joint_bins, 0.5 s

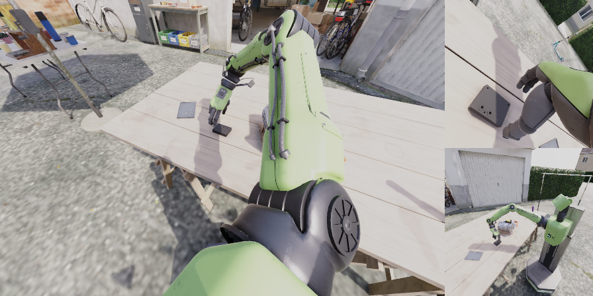R joints -51 128 65 72 36, 482 -454 79, 22 0 -98, -18 98 -5, 76, tips 15 1 124, 23 93 125, 6 92 125, -10 40 66. Torso joints 523. Base. Head -48 50. Camera 102 -58 514, 43 -48 -77, -74 -67 0

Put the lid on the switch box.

131 129 125 134 130 202 128 128 128 128 128 128 128 128 128 128 128 128 120 128 128 128 128 128
